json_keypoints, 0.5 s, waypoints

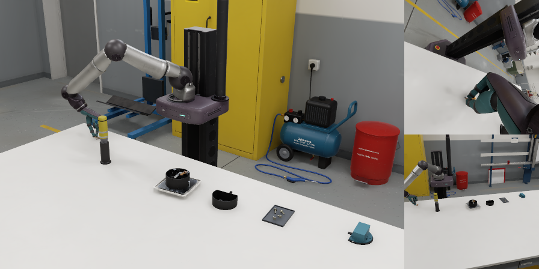R 373 -288 16, 26 27 -93, -81 58 -6, 0, tips 15 41 125, 17 52 126, 7 44 66, -10 41 59, -21 41 53. Base. Camera 1722 1357 880, -74 -55 -38, -60 80 1
{"arm": {"points": [341.2, -320.2, 127.6, 380.7, -293.5, 17.0, 364.4, -282.0, 15.8], "thumb": [14.9, 40.8, 124.5], "index": [17.0, 52.2, 125.9], "middle": [6.5, 44.1, 66.2], "ring": [-10.3, 41.4, 59.3], "little": [-21.4, 40.7, 53.3]}, "base": [0.0, 0.0, 0.000]}

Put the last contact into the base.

{"arm": {"points": [340.9, -321.0, 147.3, 380.4, -294.2, 36.7, 364.1, -282.7, 35.5], "thumb": [16.4, 47.5, 122.6], "index": [17.6, 47.7, 124.6], "middle": [6.5, 44.0, 66.7], "ring": [-10.4, 41.0, 60.0], "little": [-21.0, 40.5, 53.7]}}
